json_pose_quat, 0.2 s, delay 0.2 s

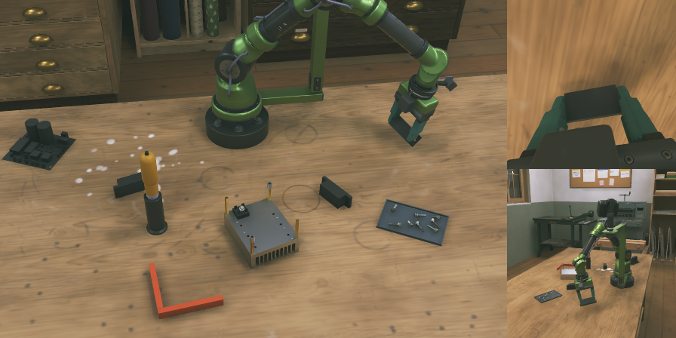R 119 418 61, -16 -14 -98, -88 -43 20, 63. Camera 1372 -139 1070, -74 10 -66, 13 99 0
{"arm": {"position": [0.119, 0.418, 0.061], "rotation": [0.101, 0.845, -0.525, -0.031], "gripper": 0.063}}

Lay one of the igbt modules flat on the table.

{"arm": {"position": [0.158, 0.407, 0.062], "rotation": [0.164, 0.811, -0.555, 0.090], "gripper": 0.050}}
